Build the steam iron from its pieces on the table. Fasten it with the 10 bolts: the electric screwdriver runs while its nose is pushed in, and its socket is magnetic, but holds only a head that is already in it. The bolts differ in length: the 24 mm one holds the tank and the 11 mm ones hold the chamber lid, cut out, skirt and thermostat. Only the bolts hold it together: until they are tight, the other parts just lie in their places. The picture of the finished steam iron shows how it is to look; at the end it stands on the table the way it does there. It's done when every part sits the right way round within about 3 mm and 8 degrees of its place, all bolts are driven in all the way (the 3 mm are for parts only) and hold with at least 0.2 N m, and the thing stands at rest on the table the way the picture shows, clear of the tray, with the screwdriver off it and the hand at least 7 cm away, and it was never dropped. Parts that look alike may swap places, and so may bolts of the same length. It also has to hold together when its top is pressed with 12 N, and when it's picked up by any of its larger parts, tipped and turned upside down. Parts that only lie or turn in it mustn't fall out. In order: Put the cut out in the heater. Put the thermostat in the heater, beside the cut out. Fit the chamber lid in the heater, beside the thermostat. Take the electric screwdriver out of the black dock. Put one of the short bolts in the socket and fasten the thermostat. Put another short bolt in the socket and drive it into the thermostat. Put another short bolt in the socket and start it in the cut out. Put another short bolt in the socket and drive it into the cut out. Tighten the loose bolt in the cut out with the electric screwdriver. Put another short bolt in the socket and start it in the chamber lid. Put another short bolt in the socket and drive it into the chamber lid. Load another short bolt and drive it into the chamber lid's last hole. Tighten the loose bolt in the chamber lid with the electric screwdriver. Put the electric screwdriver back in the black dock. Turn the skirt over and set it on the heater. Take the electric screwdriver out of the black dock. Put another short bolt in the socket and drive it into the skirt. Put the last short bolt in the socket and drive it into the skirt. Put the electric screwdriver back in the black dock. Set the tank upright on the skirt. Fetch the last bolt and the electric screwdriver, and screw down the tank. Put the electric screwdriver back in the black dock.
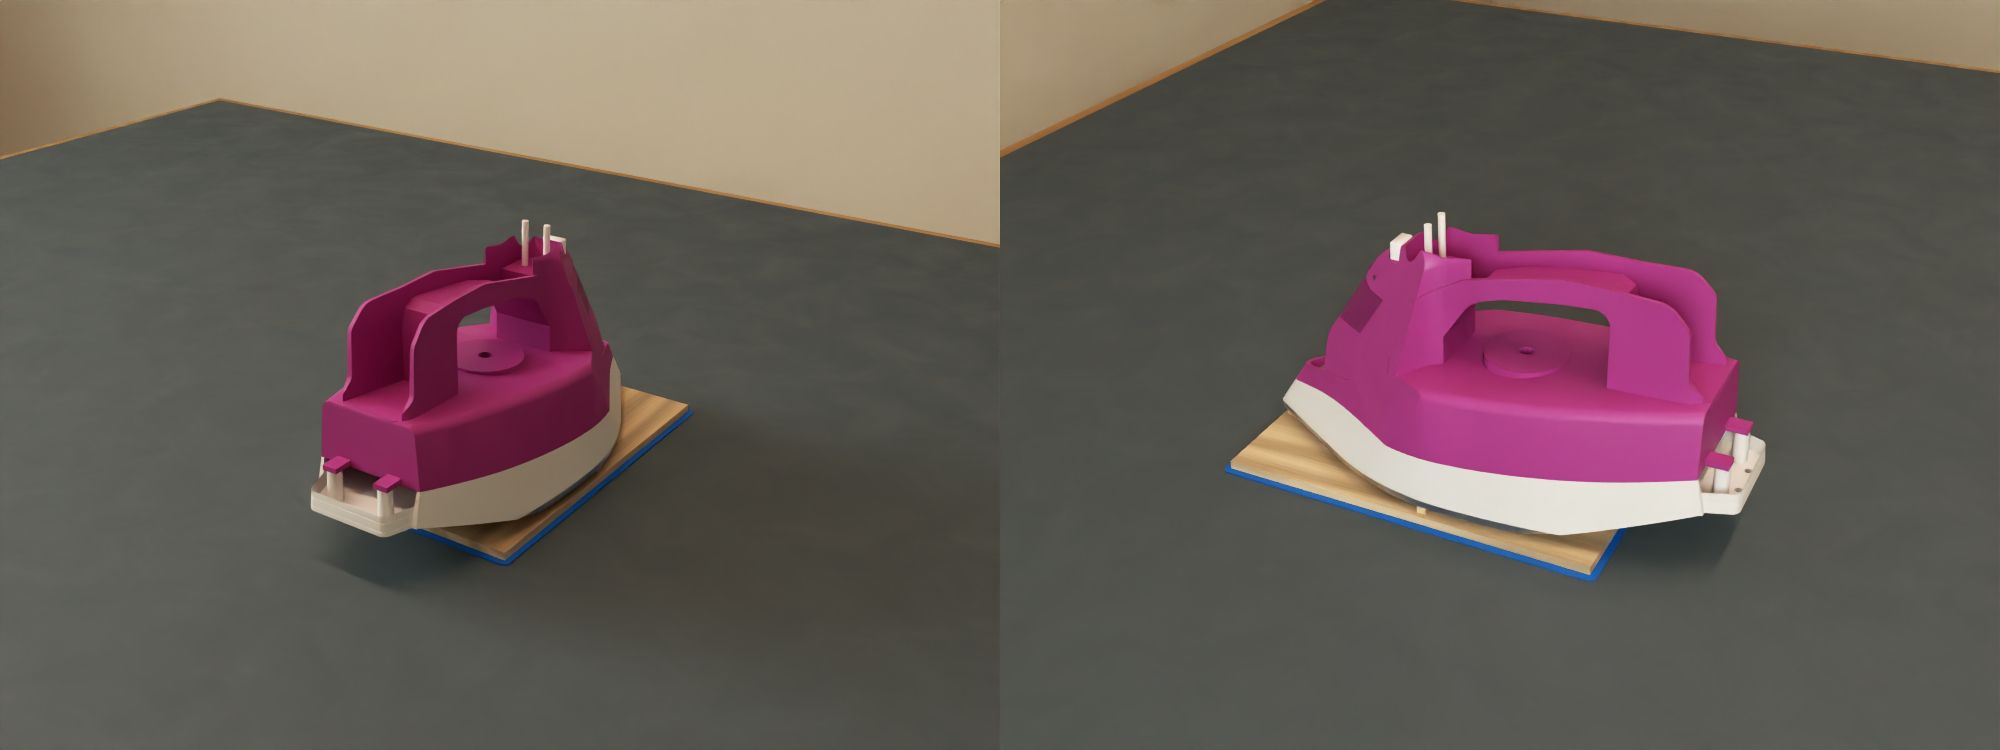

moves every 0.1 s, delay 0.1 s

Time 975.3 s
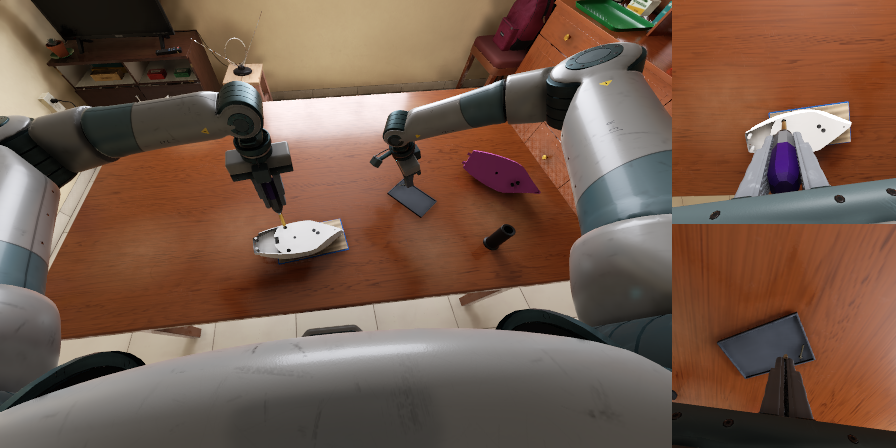C560 R566663383535593508476500597002e602554339 L463631341501600499597499522029e381566316

R467481443494500522500 L532480479500513500500
R464486440492500527500e544499476 L542475473500519500500
R461489439491500532500 L548473469500527500500
R458491438489500535500 L550473467500533500500
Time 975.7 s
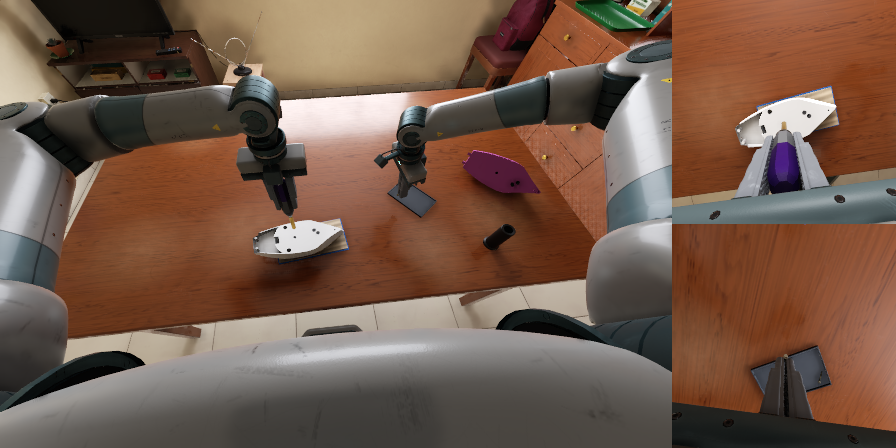C560 R555656365510599502475500597002e615549333 L473624334501600500600499507029e388563321

R457492437489500538500 L550473467500538500500
R456492437489499540500e547526459 L551475465500540499500
R455491438489500540500 L552477464500538499500
R455491439490500539500 L552481464500534499500
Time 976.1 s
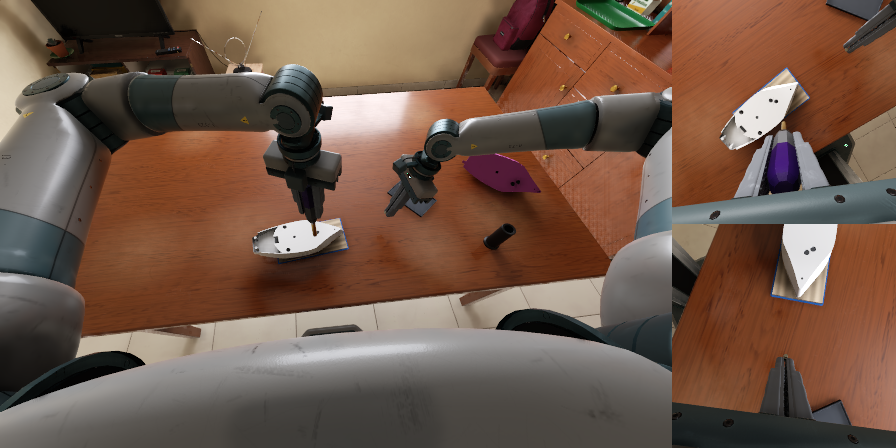C560 R540654345468594490474501597002e631555321 L490616323501600500593499464029e404558330

R455493441491500535500 L549489467500527500500
R457496443492500531500 L542499471500520500500
R456498445493500526500 L528509480500512500500
R457502449494501522500 L515515489500507499500
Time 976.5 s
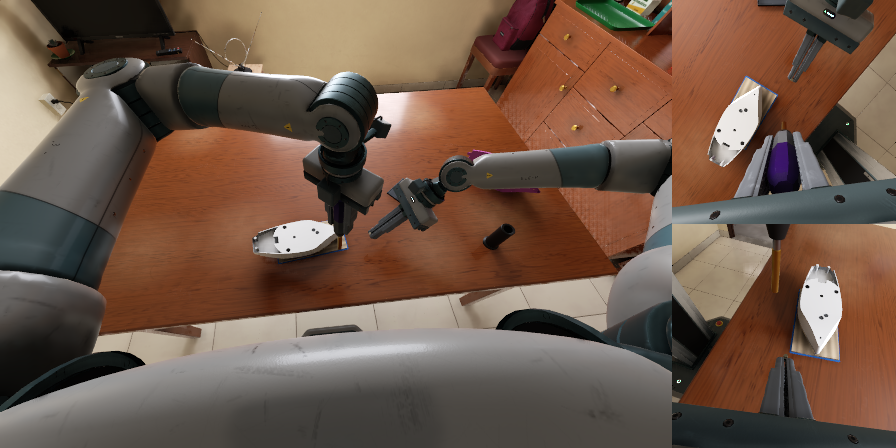C560 R526652326435574482473501596002e640566310 L506613313500600500578500437029e423556336

R459506456495501517500e494533495 L504517495
R464509467497501512500 L500515498
R472510479498500507500 L499511499
R481509488 L500506499
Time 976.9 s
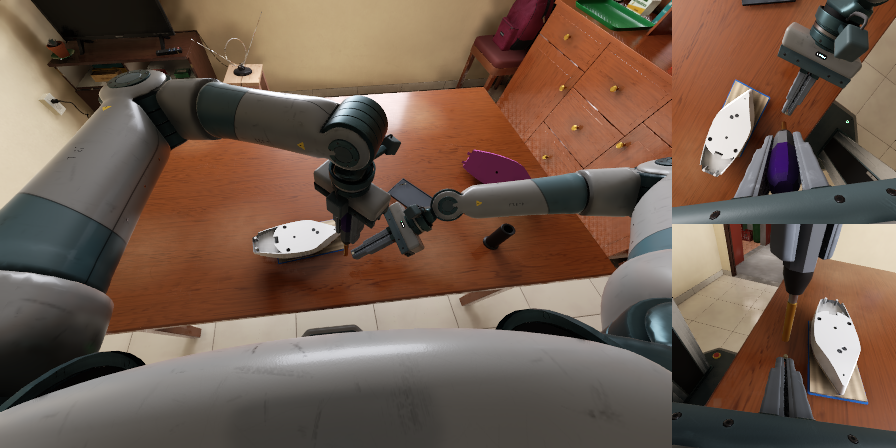C560 R513654312422559479474501597002e640576307 L508619311501600499575499434029e428560336

R488507494
R493504496
R496502498
hold
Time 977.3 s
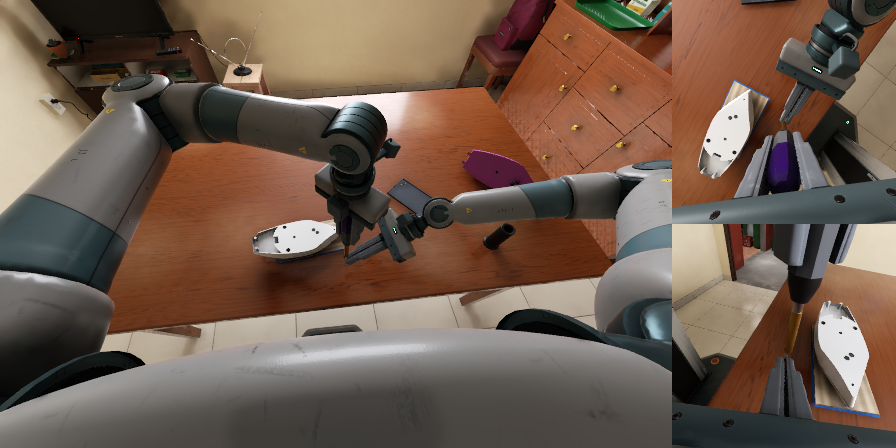C560 R509657310421558478474501597002e636580309 L508620311501600500575499434029e428561336

hold
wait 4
R499499498501500500497
hold
hold
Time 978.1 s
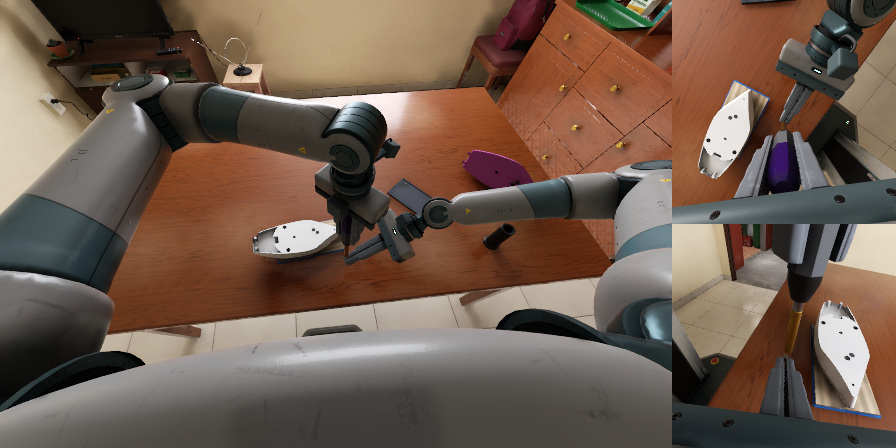C560 R509657310421558478474501597002e636581309 L508620311501600500575499434029e428561336

R499499499500500500500
hold
hold
hold
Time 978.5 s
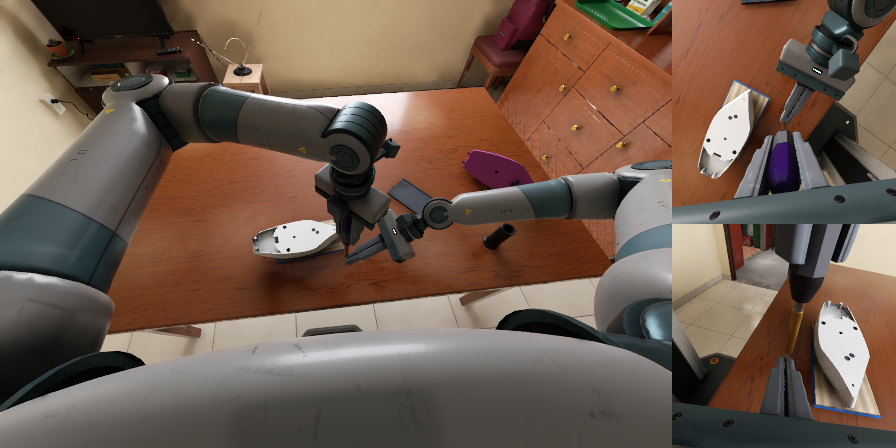C560 R509657310421558478474500597001e636581309 L508620311501600500575499434029e428561336

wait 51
L498501498
L497504497
L497506497
L498506497
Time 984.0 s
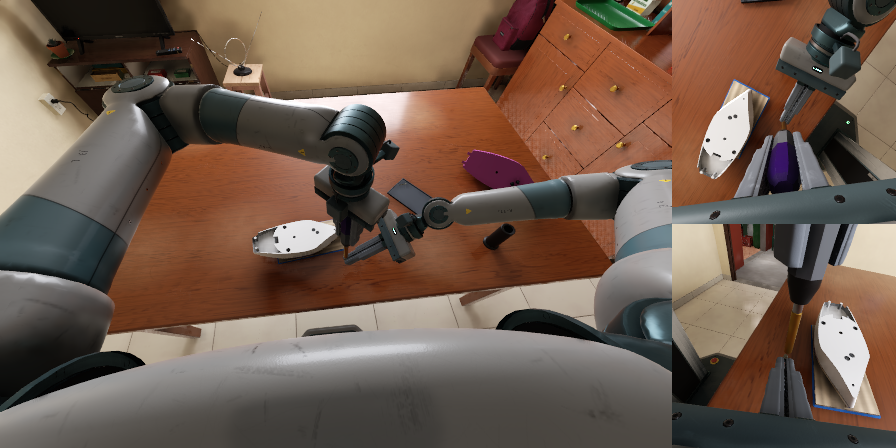C560 R509657310421558478474500597001e636581309 L508621311501600500575499434029e427562336

R499498499 L499504498
hold
L499501499
hold
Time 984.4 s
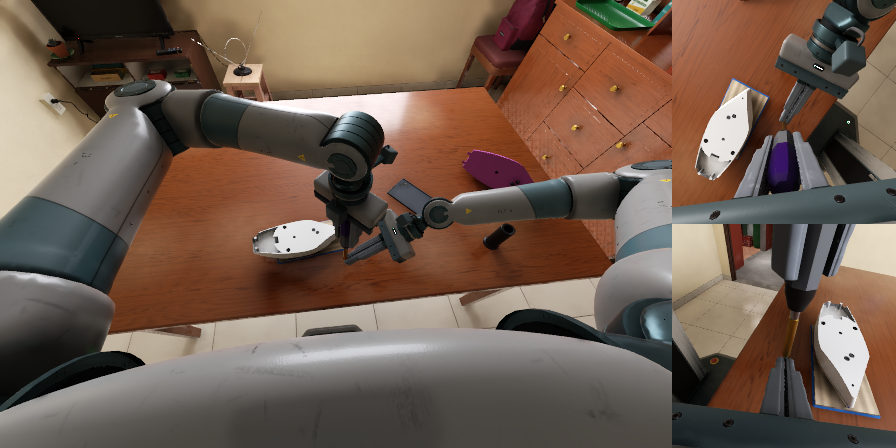C560 R509657310421558478474500597001e636581309 L508623310501600500575499434029e427563335

L499499499
hold
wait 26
L499500499
L499501499500498500500
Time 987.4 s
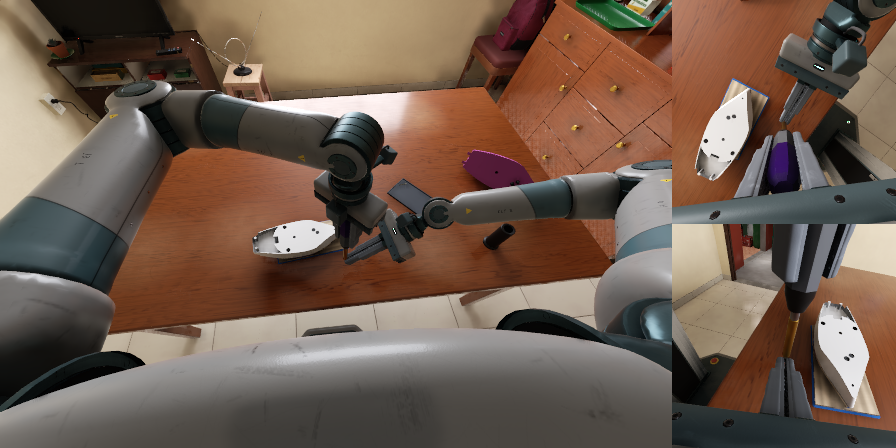C560 R509657310421558478474500597001e636580309 L508624311501600500575499434029e427563335

L499502499500493500500
L499501499500486500500
L499500499500478500500
L499500499500472500500
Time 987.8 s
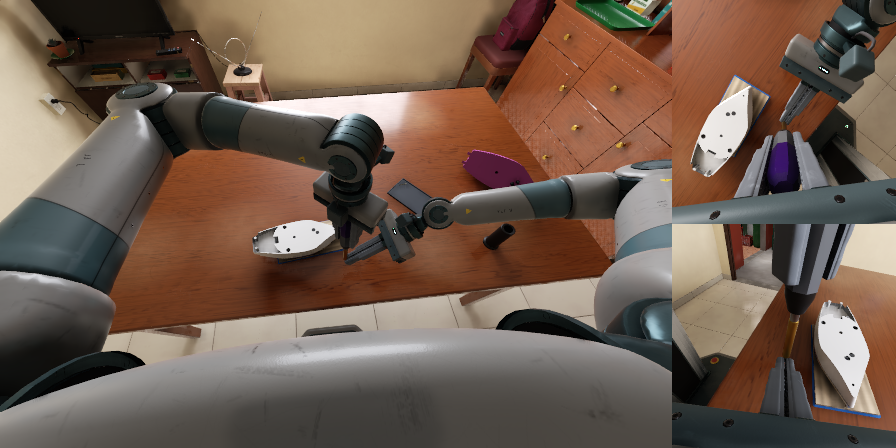C560 R509657310421558478474501597001e636580309 L508624311501600499581499442029e427564335

L499499498500469500500
L499499498500469500500
L499499499500469500500
L499500499500469500500
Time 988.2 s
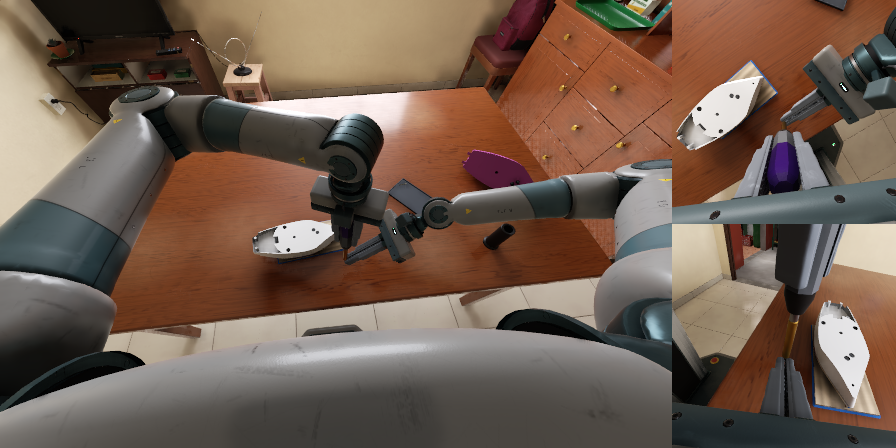C560 R509657310421558478474500597001e636580309 L508624311501600500596499473029e427566335

L499500499500469500500
L499500499500469501500
L499498499499469501500
L499498499500469500500e499499500
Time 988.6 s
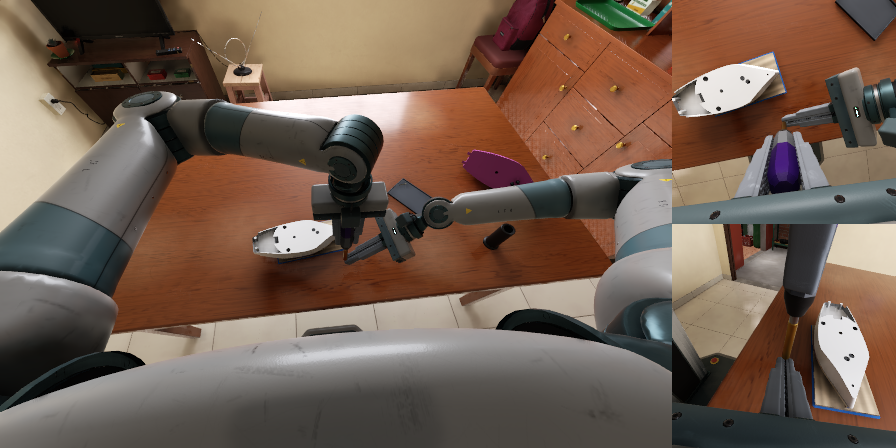C560 R509657310421558478474500596001e636580309 L508625311501600500600500509029e427567335

L499498499500469500500e497487502
L498499499500471500500e497484502
L499499499500478500500
L499500498500487500500
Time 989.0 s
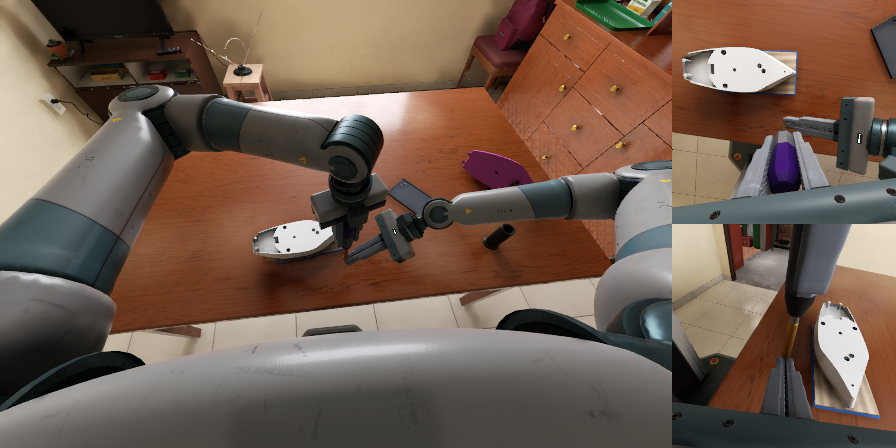C560 R509657310421558479474500597001e636581309 L508625311501600499590500543029e427565335

L499500498500499500500
L499500499500509500500
L499500499500516500500
L499499499500517500500
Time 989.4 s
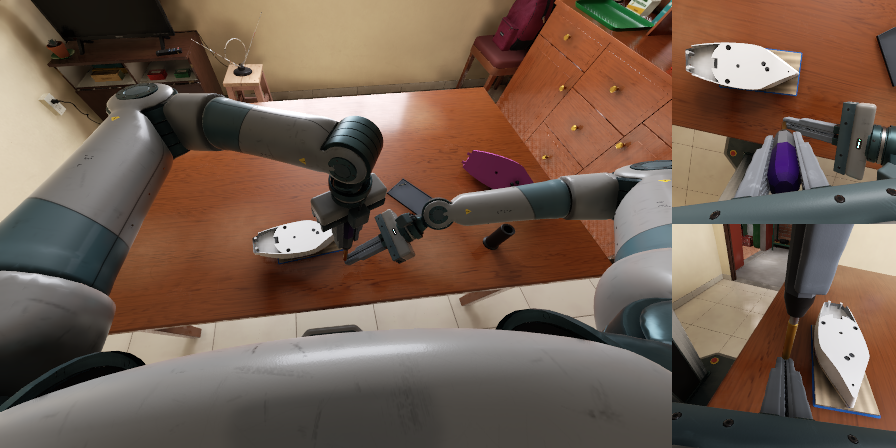C560 R509657310421558478474500597001e636581309 L508625311501600499590500544029e427564335

hold
hold
hold
hold
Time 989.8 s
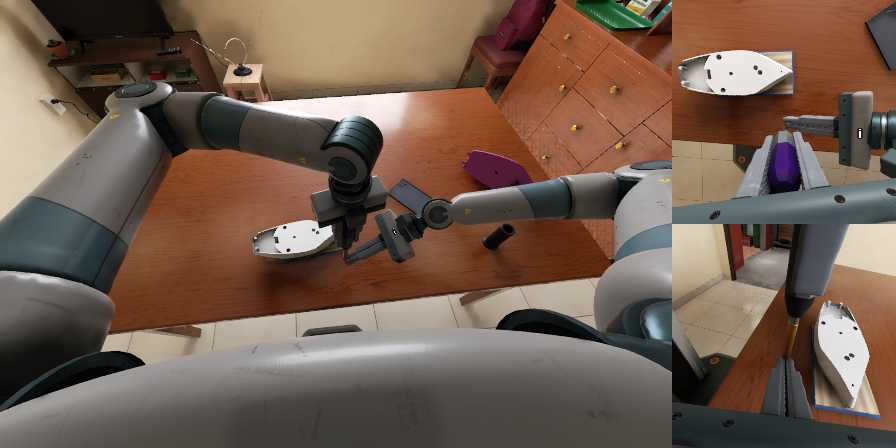C560 R509657310421558478474500597001e636581309 L508625311501600499594500533029e427564335

hold
hold
hold
hold
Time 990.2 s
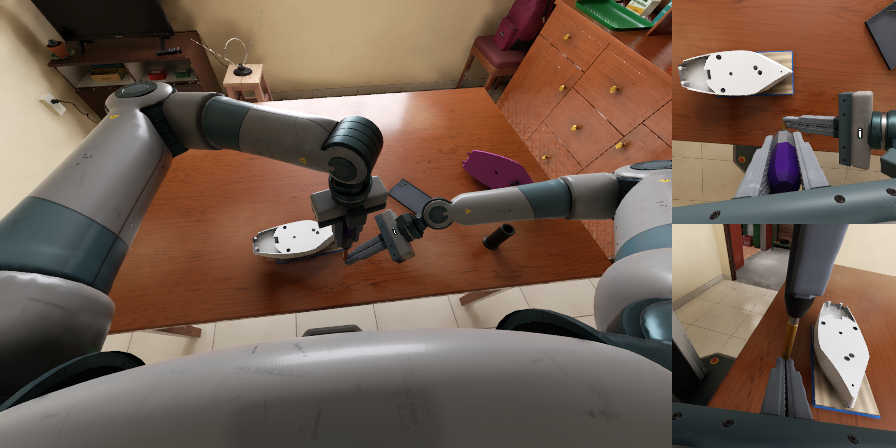C560 R509657310421558478474500597001e636581309 L508625311501600499594500533029e427564335

hold
hold
hold
hold
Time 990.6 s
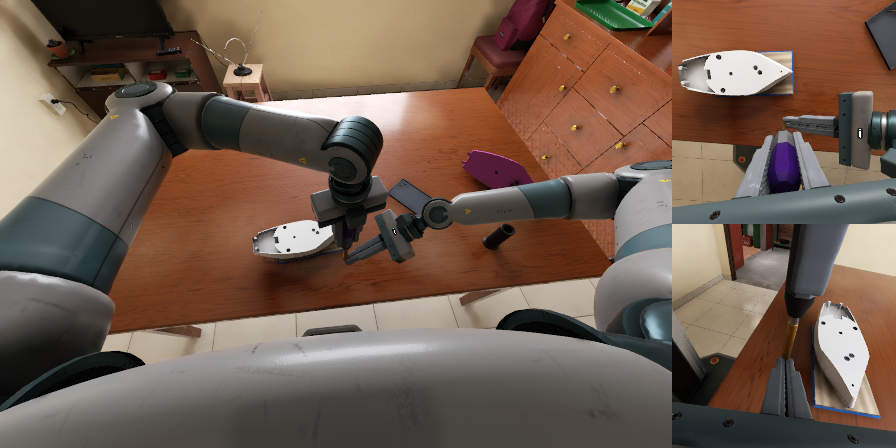C560 R509657310421558478474500597001e636581309 L508625311501600499594500533029e427564335

hold
hold
hold
hold
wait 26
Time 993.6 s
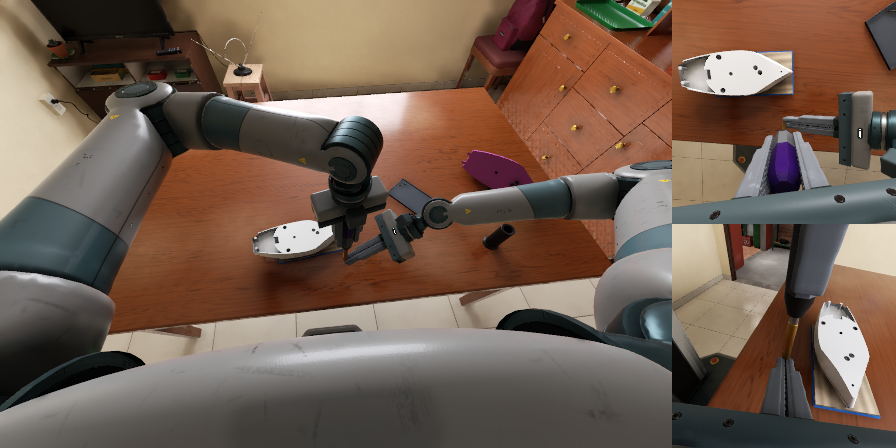C560 R509657310421558478474500597001e636581309 L508625311501600499594500533029e427564335

hold
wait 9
R499499499500500500514
R499500499500500500509
hold
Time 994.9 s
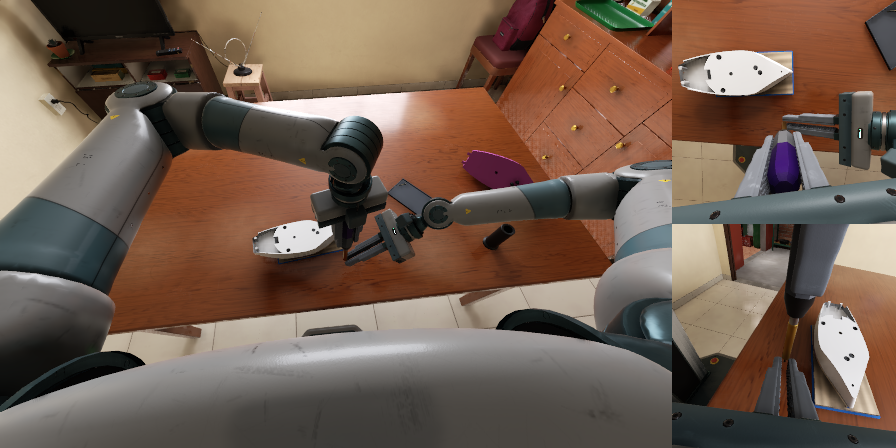C560 R509657310421558478474500597015e636581309 L508625311500600499594500533029e427564335

R504499500 L499493499
R512496503 L499485499
R510491511500499499500 L491475501500501500500
R498484522501497499500 L477468504500502500500
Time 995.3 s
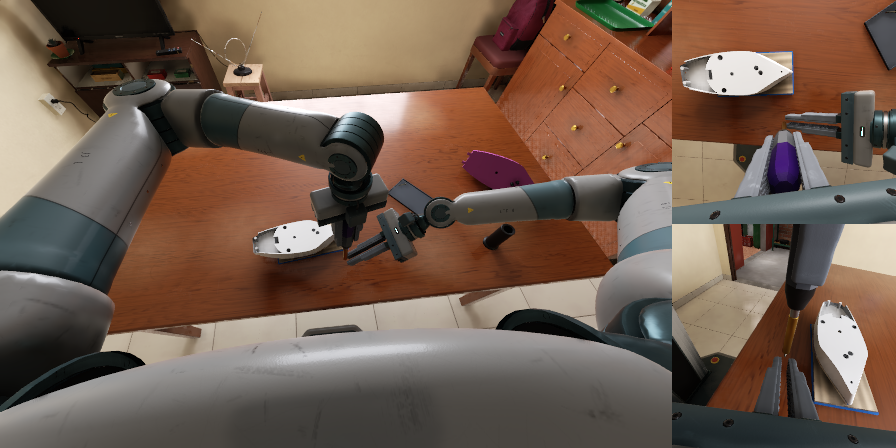C560 R511657311421558478474501596009e637581308 L508623311501600499594500533029e427563335

R478481529501494499500 L460470509500503500500
R460481531501492498490 L446479512500503500500
R448485528501490498500e448499547 L438492515500504500500
R443487524501489497500 L436502515500505500500
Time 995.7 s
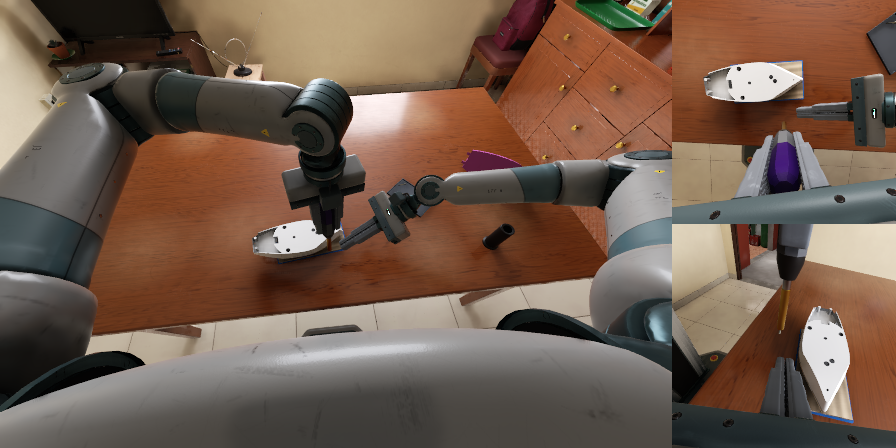C560 R504651321424559473467500594000e632579313 L495615314501600499595500530029e415557334

R441492519501489498500 L438511514500505500500
R441497514501490498500 L441518513500505501500
R447505507501493499500 L449524511
R457511501501496499500 L460530509501503501500
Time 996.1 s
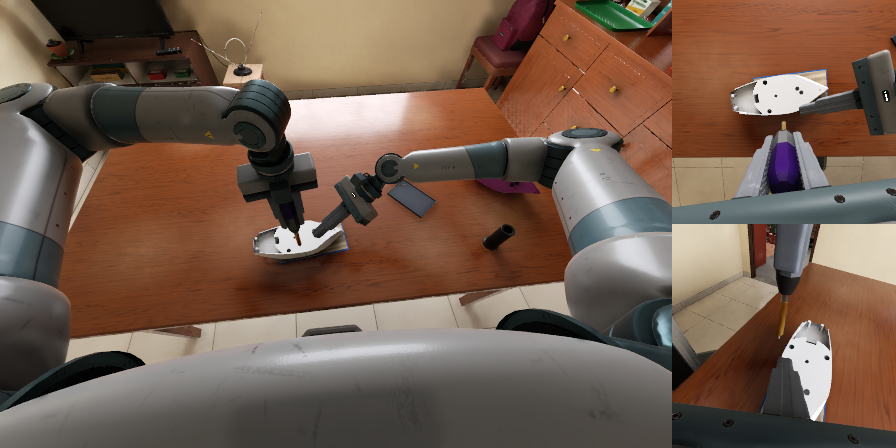C560 R485650327429561464455501590000e613580328 L475619319501600499597499524029e393559325

R470516496501498500500 L474529505
R479517494501499500500 L487525502
R485517493 L496517500500500500500
R487516492 L500511499
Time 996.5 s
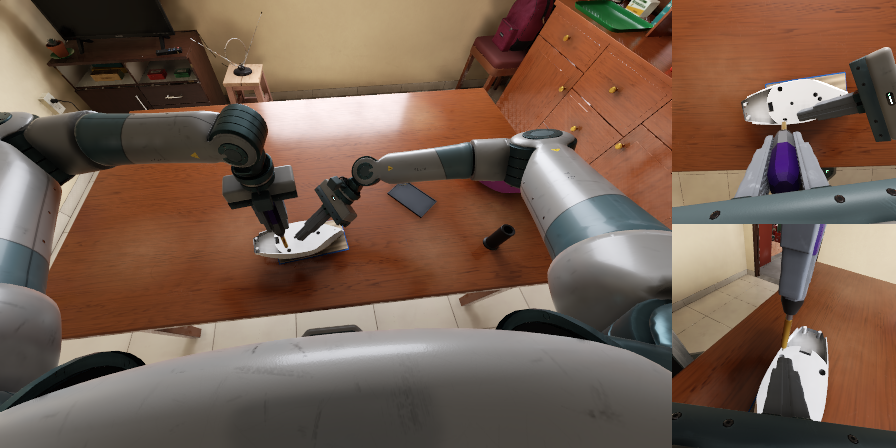C560 R475655327431561462453501588000e600585333 L466629322501600500598500522029e382565317

R490513493
R492509495
hold
hold
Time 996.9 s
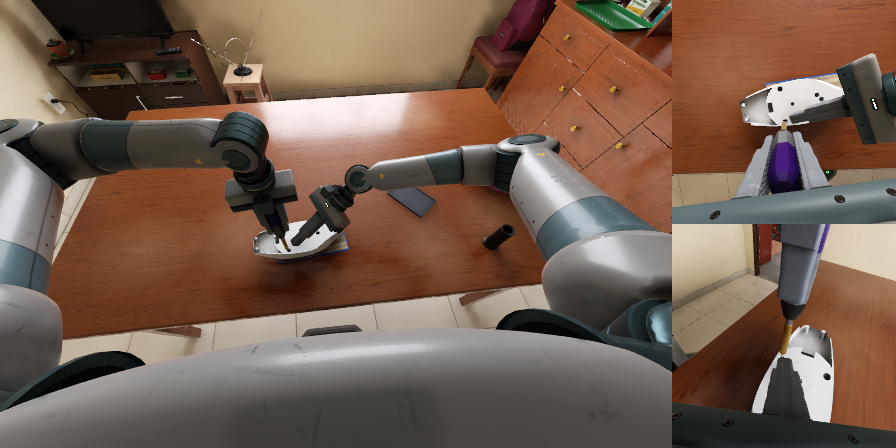C560 R471659325431561462453500588000e596588333 L466631322501600499597500522029e382567317

hold
L501499499
hold
hold
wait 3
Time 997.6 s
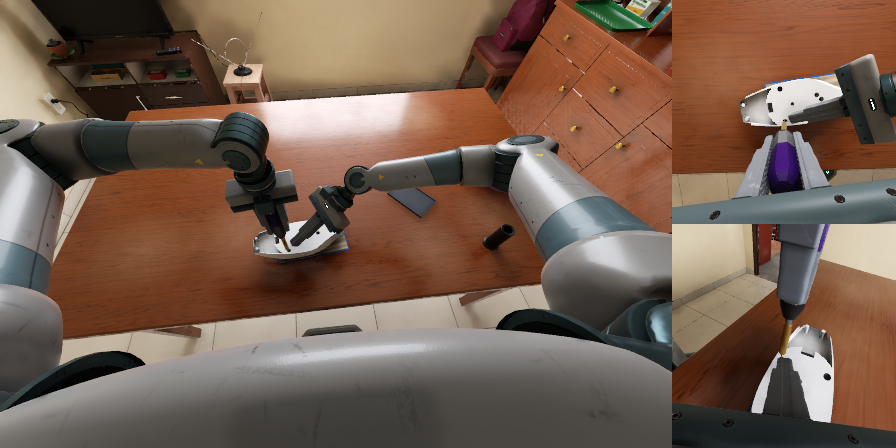C560 R471660325431562463453500588000e596588334 L466632322501600499597500522029e382567317

hold
hold
hold
hold
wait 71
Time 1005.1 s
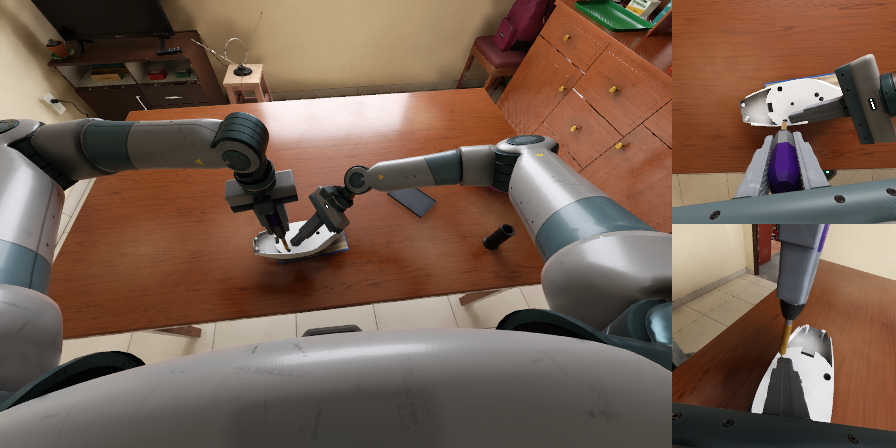C560 R471660325431562463453500588000e596588334 L466632322501600499597500522029e382567317

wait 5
R501502499 L501500499
R502505500500501500500 L502503500
R502508500 L503506500
R502507500 L502507499
R502507499 L501505499
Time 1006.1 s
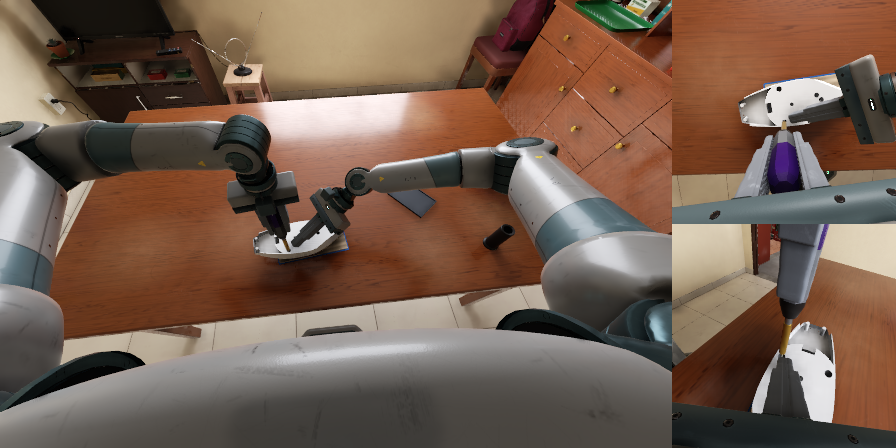C560 R471662325430561463453500589000e596589333 L467633322501600499597500522029e382568317

R502506498 L500503499
R502509497 L500501499
R502511497e497504500
hold
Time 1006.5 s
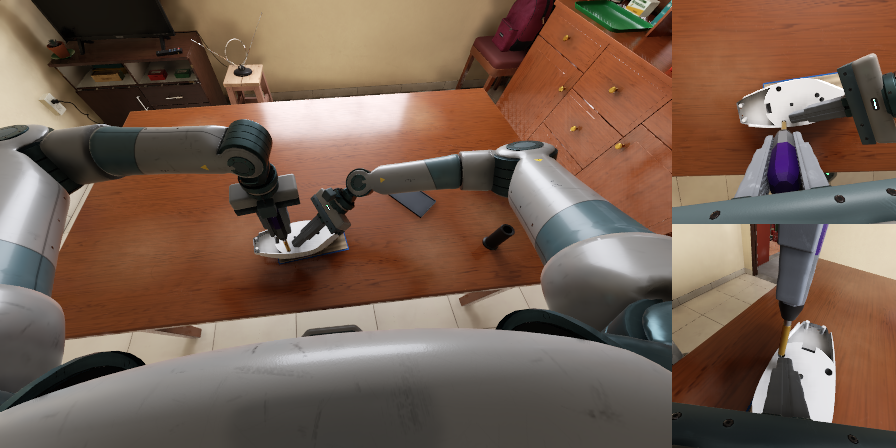C560 R471662326429561463454500589000e596591333 L467635322501600499597500522029e382570317

R502512497 L500499500
hold
hold
hold
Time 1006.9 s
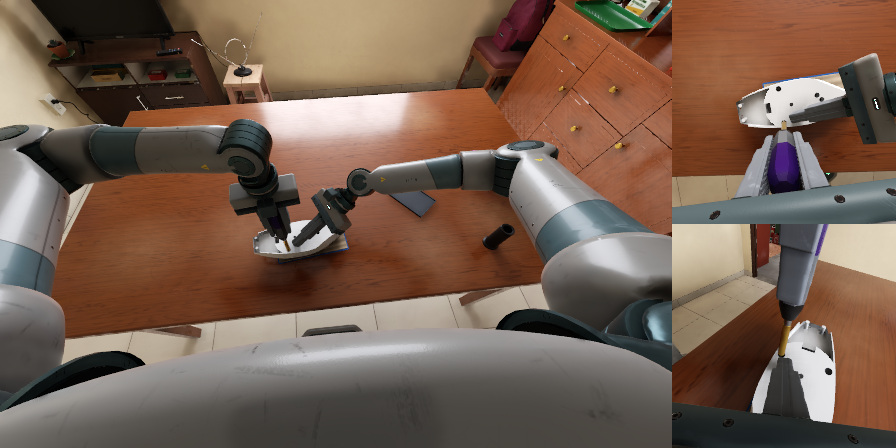C560 R471662326429560463454499589000e596591333 L467635322501600499597500522029e382570317

hold
hold
hold
hold
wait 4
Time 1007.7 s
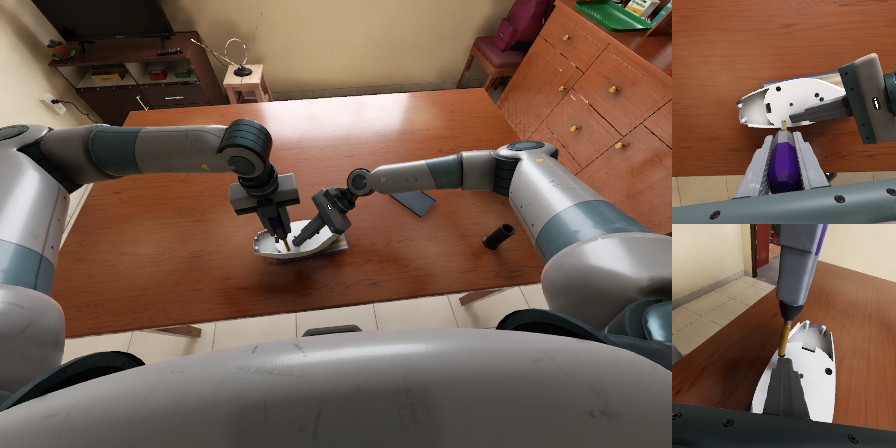C560 R472662326429560463454499589000e596591333 L467635322501600499597500522029e382569317

hold
hold
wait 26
L500500500e500497500
L499501500
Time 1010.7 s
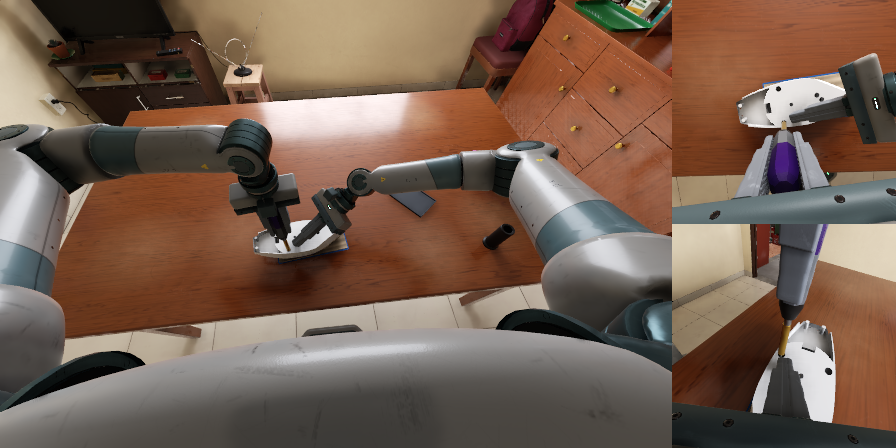C560 R472662326429560463454499589000e596591333 L467635322501600499597500522029e382569317

L499503500
L499504499
L500504499
L500504500
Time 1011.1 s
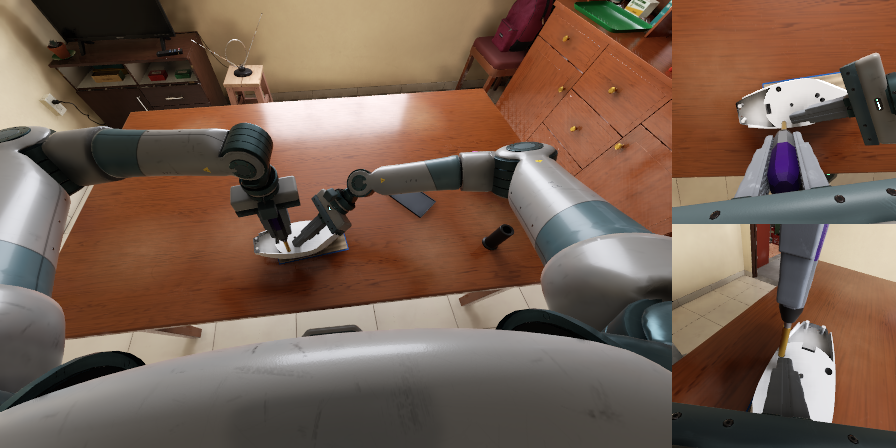C560 R472663326429560463454499589000e596591333 L467637323501600499597500522029e382570317

L500503500
L499504500
L499504499
L499504499
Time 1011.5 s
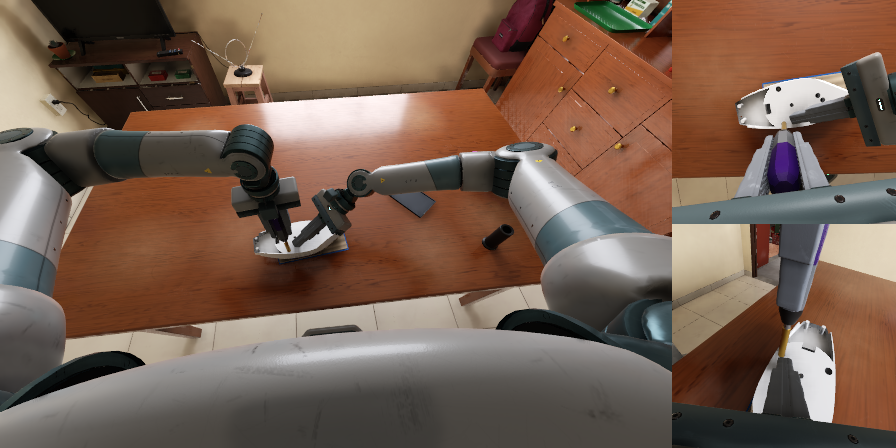C560 R471663326429560463454499589000e596591333 L467637323501600499597500522029e382571317

L500504499
L500504499
L500504499
L500504499
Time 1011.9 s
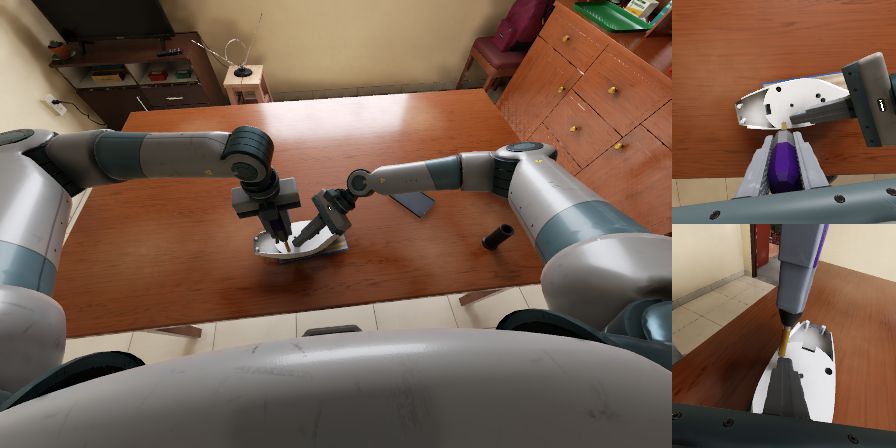C560 R472663326429560463454499589000e596591333 L467638323500600499597500523029e382571317

L500505499
hold
hold
hold
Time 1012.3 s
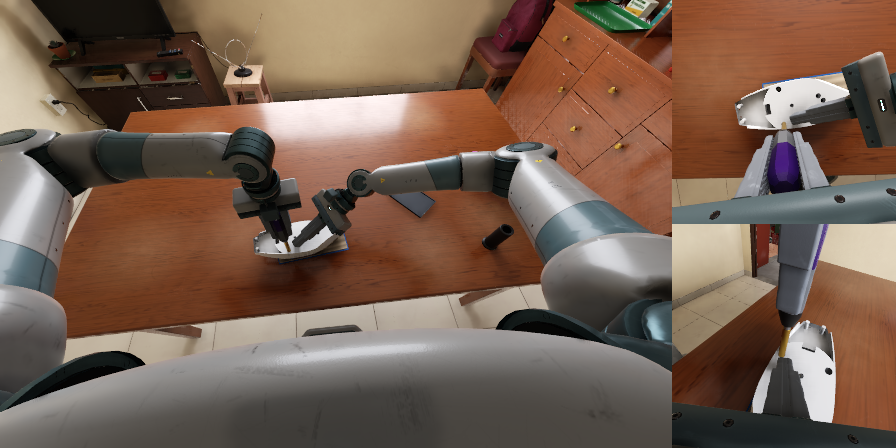C560 R471663326429560463454499589000e596591333 L467638323500600500597500523029e382571317

hold
hold
hold
hold
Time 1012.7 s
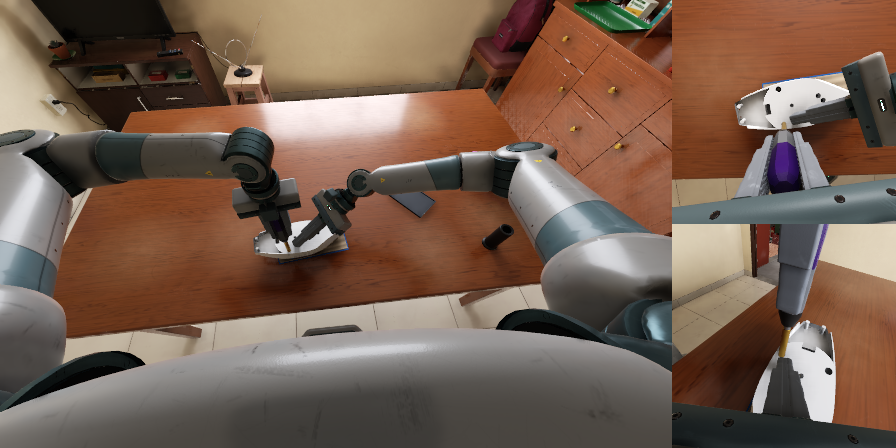C560 R472663326429560463454499589000e596591333 L467638323500600500597500523029e382571317

hold
hold
hold
hold
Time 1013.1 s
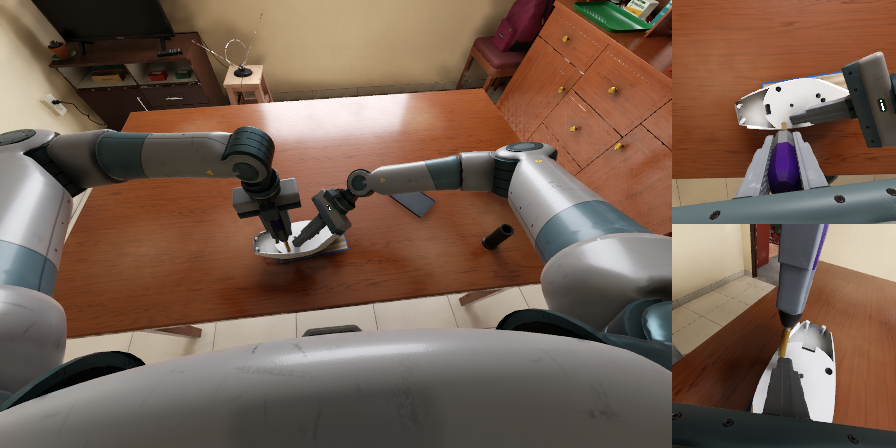C560 R471663326429560463454499589000e596591333 L467638323500600499597500523029e382571317

hold
hold
hold
hold
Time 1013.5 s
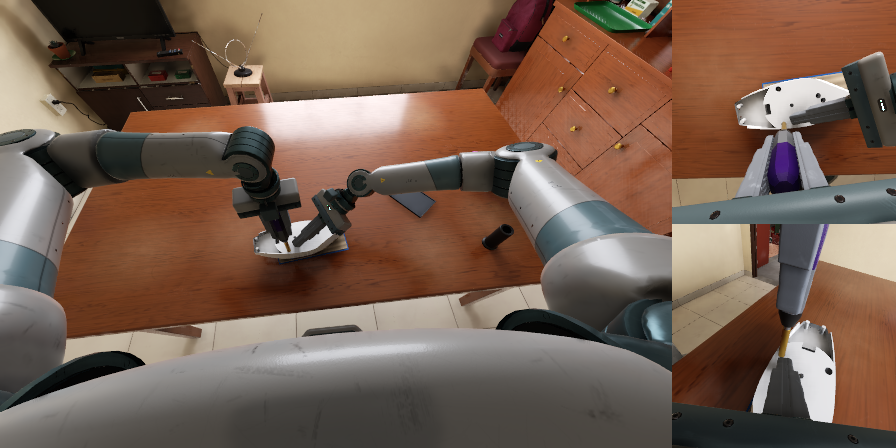C560 R472663326429560463454499589000e596591333 L467638323500600499597500523029e382571317

hold
hold
hold
hold
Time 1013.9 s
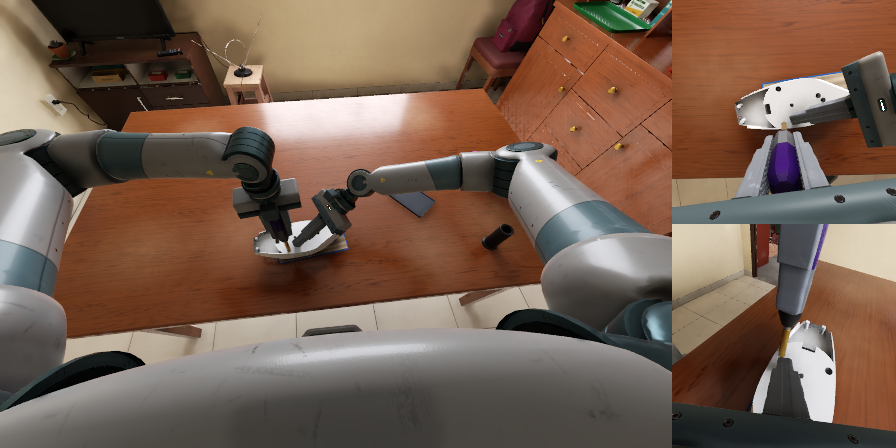C560 R472663326429560463454499589000e596591333 L467638323501600500597500522029e382571317

hold
hold
hold
hold
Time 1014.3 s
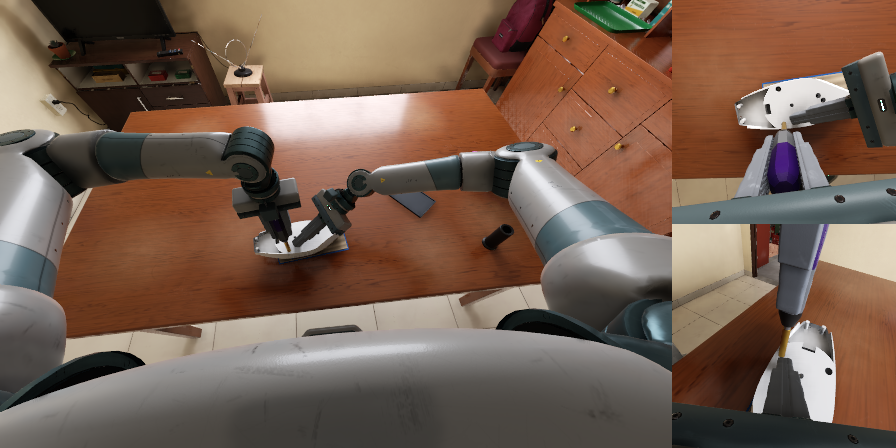C560 R472663326429560463454499589000e596591333 L467638323500600499597500523029e382571317

hold
hold
hold
hold
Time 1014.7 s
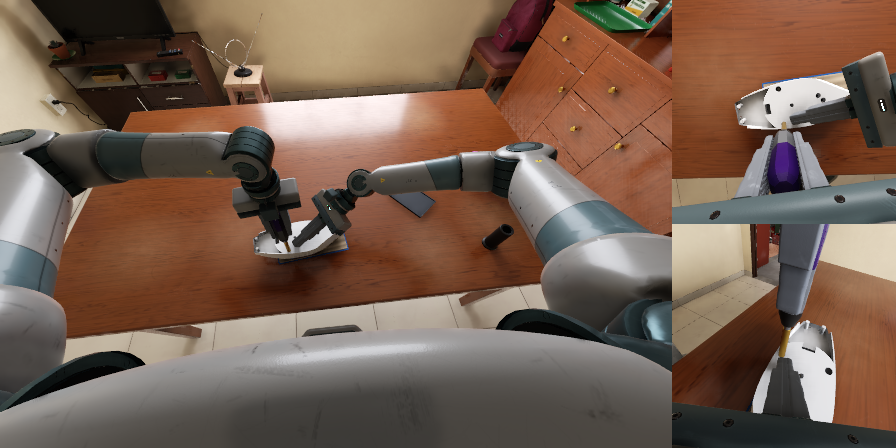C560 R472663326429560463454499589000e596591333 L467638323500600499597500523029e382571317

L500505500
hold
hold
hold
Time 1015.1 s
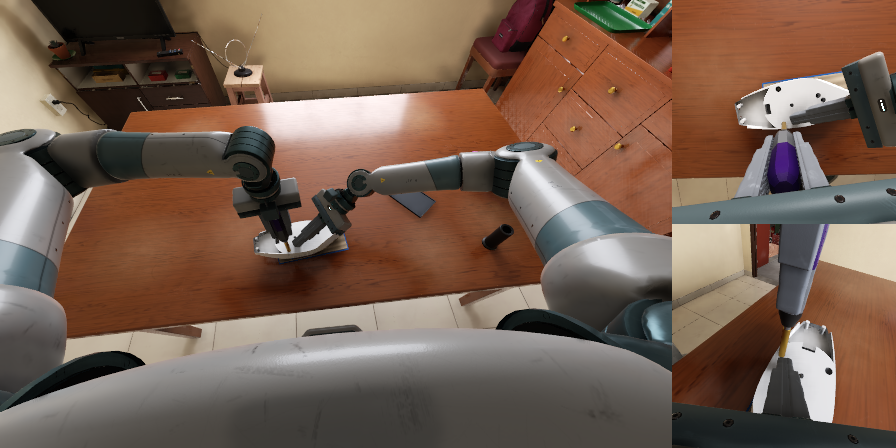C560 R472663326429560463454499589000e596591333 L467638323500600499597500522029e382571317

hold
hold
hold
hold
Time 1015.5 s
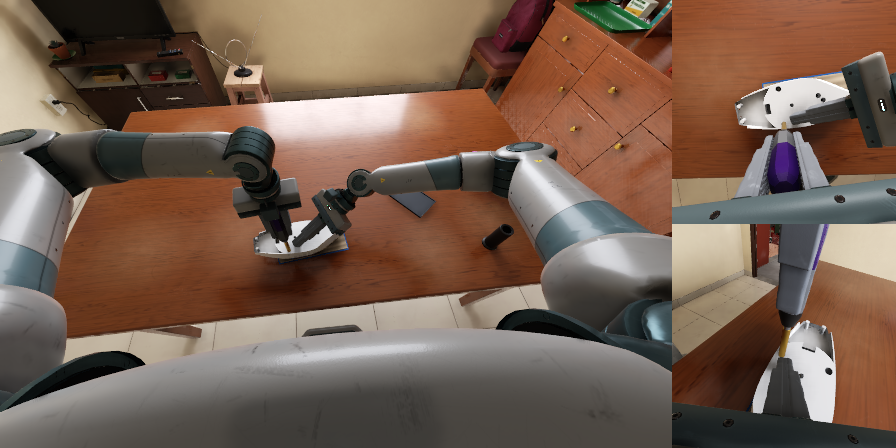C560 R472663326429560463454499589000e596591333 L467638323500600499597500522029e382571317

hold
hold
hold
hold
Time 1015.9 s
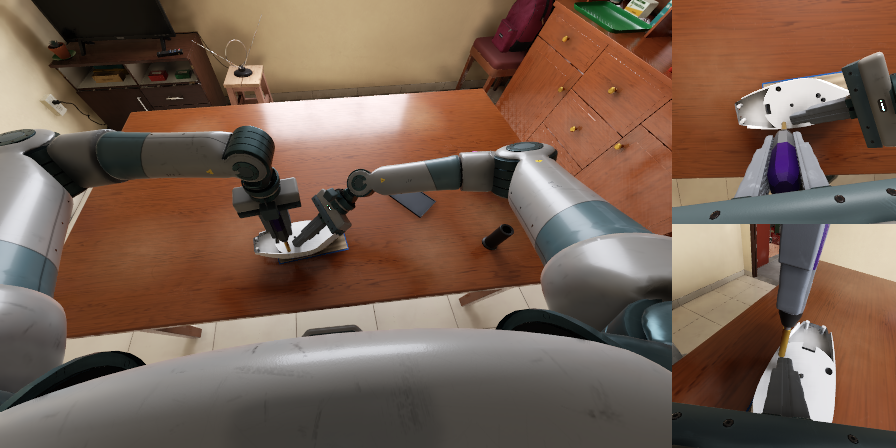C560 R472663326429560463454499589000e596591333 L467638323500600499597500523029e382571317

hold
hold
hold
hold
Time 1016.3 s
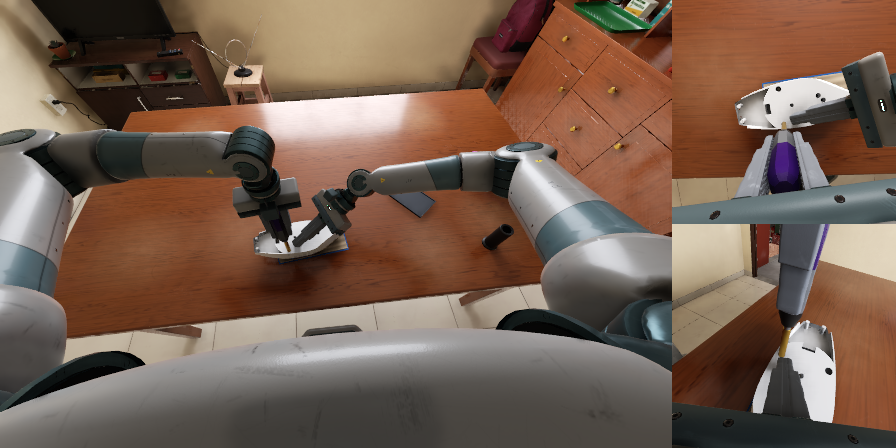C560 R472663326429560463454499589000e596591333 L467638323500600499597500522029e382571317

hold
hold
L500504500
L500503500
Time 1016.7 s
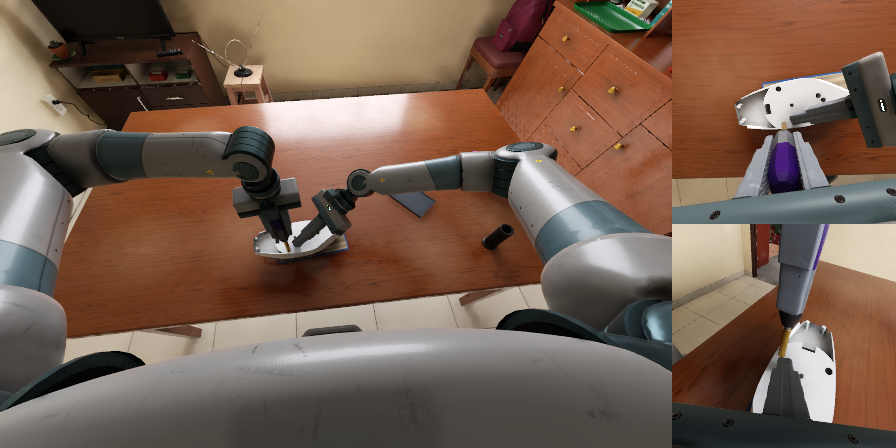C560 R472663326429560463454499589000e596591333 L467638323500600499597500522029e382571317

hold
L500502501
L499503501
L499503500
